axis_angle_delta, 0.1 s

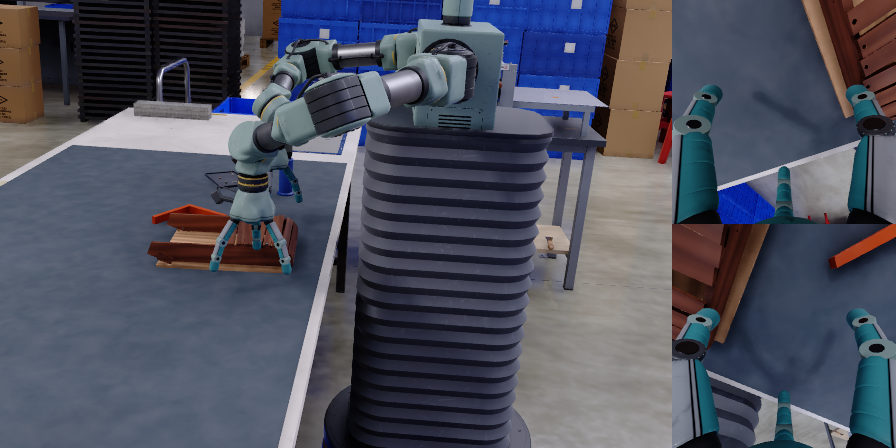R 442 -46 64, 1 0 -100, 7 -100 0, 142, tips 0 -84 145, 71 41 146, -71 41 147. L 415 338 63, -1 0 -100, 7 -100 0, 142, tips 0 82 147, 71 -41 147, -71 -41 146. Base. Camera 165 1772 652, 6 -94 -33, -100 -8 5

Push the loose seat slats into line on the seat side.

right position: 0.0 -0.3 0.0; thumb: 0.0 0.1 0.1; index: 0.0 0.0 0.0; middle: 0.0 0.0 0.0
left position: 0.0 0.2 0.0; thumb: 0.0 0.1 -0.1; index: 0.0 0.0 0.0; middle: 0.0 0.0 0.0
base: 0.0 0.0 0.0
